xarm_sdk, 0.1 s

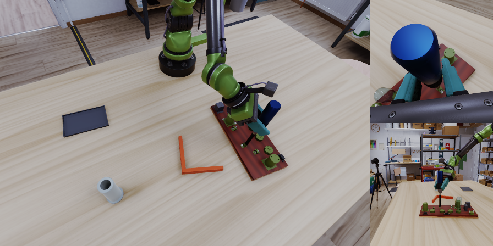R 495 -3 146, 54 53 -65, 70 -72 -1, 37. Camera 622 -380 588, -45 34 -83, 52 85 7
arm.set_servo_cartesian([495.0, -2.6, 146.2, -179.4, -49.7, 43.6])
arm.set_gripper_position(331)

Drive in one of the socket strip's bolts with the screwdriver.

arm.set_servo_cartesian([495.0, -2.6, 147.2, -179.6, -49.7, 43.8])
arm.set_gripper_position(6)
